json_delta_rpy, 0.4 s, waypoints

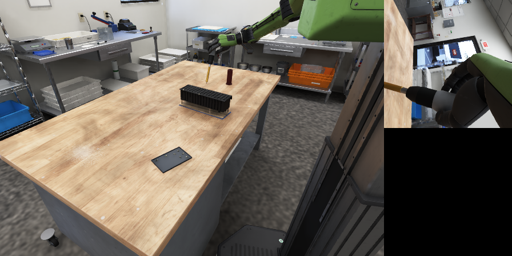R 383 -683 331, 73 -33 -60, 62 69 37, 28, tips 16 25 124, 24 68 125, 7 67 125, -10 43 55. Base. Camera 267 522 606, 16 -83 -54, -98 -19 0

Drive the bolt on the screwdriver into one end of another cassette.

{"arm": {"position": {"x": 5.6, "y": 3.4, "z": -26.4}, "rotation": {"roll": -18.2, "pitch": 3.1, "yaw": 2.2}, "grip": 0.14, "thumb": {"thumb_x": 2.2, "thumb_y": 19.8, "thumb_z": -5.8}, "index": {"index_x": -1.5, "index_y": -10.6, "index_z": -2.8}, "middle": {"middle_x": -0.4, "middle_y": -7.1, "middle_z": -2.3}}}
